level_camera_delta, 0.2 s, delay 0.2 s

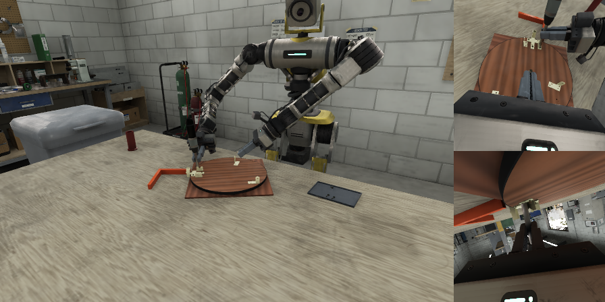R -132 411 959, -16 36 -92, 98 -8 -20, 10. L 40 379 919, -78 62 4, 5 1 100, 2. Base. Camera 481, -1 37 93, 100 4 0

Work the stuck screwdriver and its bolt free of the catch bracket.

R498501498500470499496 L500500500500500500498 B500500500
